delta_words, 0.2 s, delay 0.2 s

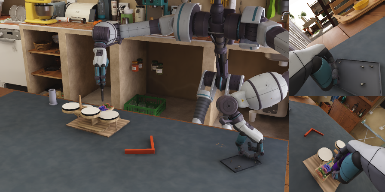R -218 573 1673, 0 100 1, -11 1 -99, 25, tips 21 36 153, 33 81 154, 9 82 154. L 458 781 1258, 1 100 -4, -93 3 38, 0, tips 24 -49 133, 28 -65 135, 9 -55 85. Base. Camera 1547, 0 37 93, 100 0 0

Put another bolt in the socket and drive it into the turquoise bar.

R up 1 tipaway 0 close 15t501528490i498489497m500485494 L up 6t501497499i500501500m500500499 B500500500
